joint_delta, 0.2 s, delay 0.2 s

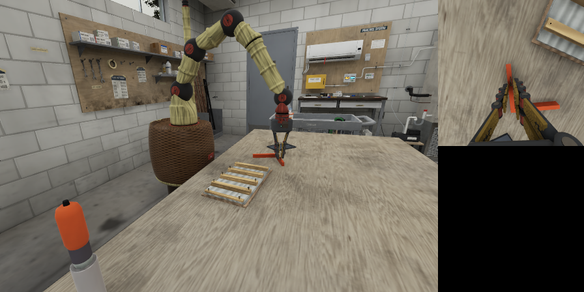R joints -1 27 28 95 -2 30 -109, 592 1 800, 1 -2 -100, -94 -35 0, 12. Torso joints 189. Base. Camera 716 -966 1141, -41 86 -29, 91 42 -3

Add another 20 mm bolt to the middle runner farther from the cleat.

R411448558507125511897500 T494 B500500500
